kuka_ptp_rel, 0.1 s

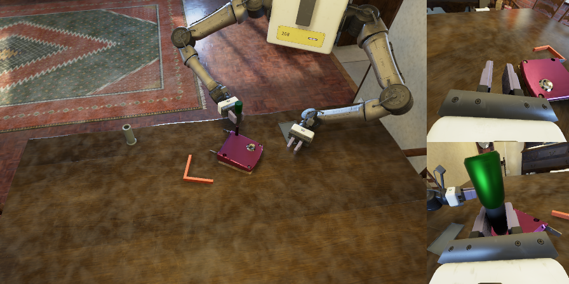R joints 50 57 -92 112 -98 -26 -25, 479 -153 177, 63 77 0, 77 -63 0, 29. L joints 71 33 -122 110 -31 -73 -60, 525 108 128, 95 -25 -21, -25 -97 0, 22. Torso joints 617. Base. Camera 1345 87 1095, -59 -24 -77, -37 93 -1

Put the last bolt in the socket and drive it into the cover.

R: PTP_REL {A1 -0.09, A2 0.02, A3 -0.06, A4 -0.02, A5 -0.15, A6 -0.11, A7 0.07}
R: GRIP(17.7)
